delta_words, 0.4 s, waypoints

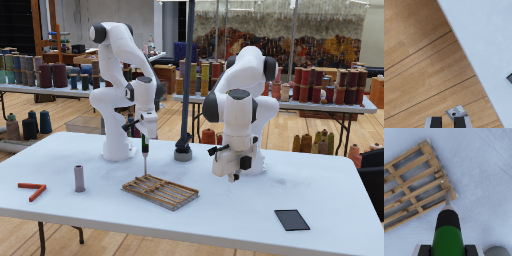R -205 600 1737, -1 100 0, -42 0 91, 32. L 149 541 1201, 0 100 0, 67 0 74, 12. Camera 808, 1 30 95, 100 -2 0

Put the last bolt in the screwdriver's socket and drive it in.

R down 4 tipaway 0 close 32 L right 0
